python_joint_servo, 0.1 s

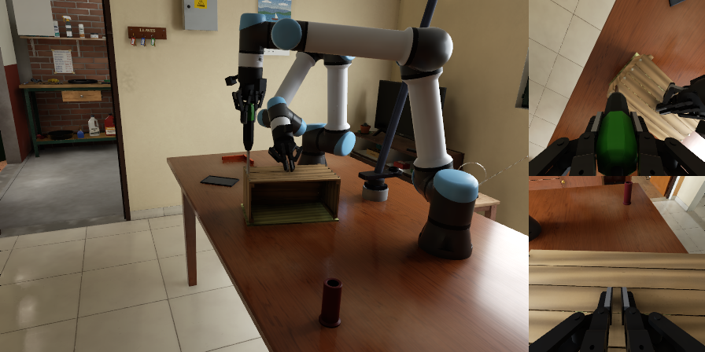R joints 21 7 134 172 49 133, 404 23 182, 13 76 -64, 98 -17 0, 10. L joints 24 15 71 88 88 -36, 561 38 364, 2 -4 -100, -87 -49 0, 33. Camera 963 1176 561, -36 -88 -31, -93 37 2
right.servo_j([0.360, 0.117, 2.339, 3.009, 0.848, 2.316])
right.gripper.move(0.010)
left.servo_j([0.425, 0.270, 1.232, 1.544, 1.542, -0.633])
left.gripper.move(0.033)

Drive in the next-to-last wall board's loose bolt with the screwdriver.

right.servo_j([0.362, 0.121, 2.338, 3.010, 0.854, 2.317])
left.servo_j([0.425, 0.265, 1.249, 1.556, 1.541, -0.633])
left.gripper.move(0.024)
